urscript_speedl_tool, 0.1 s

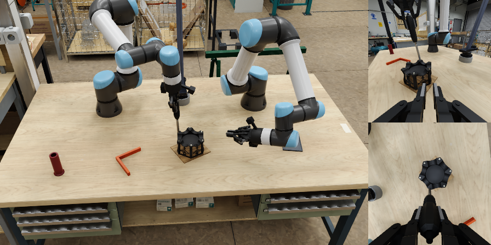R -48 900 1296, 6 99 15, -18 16 -97, 28. L 216 1036 1257, -87 24 43, 45 2 89, 13. Camera 1168, -1 61 79, 100 1 0

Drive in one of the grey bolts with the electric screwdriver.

speedl(in_tool([0.000, 0.000, 0.000, 0.00, 0.00, 0.00]), a=5) # right
rq_move(214) # right
speedl(in_tool([0.000, 0.000, 0.000, 0.00, 0.00, 0.00]), a=5) # left
rq_move(215) # left
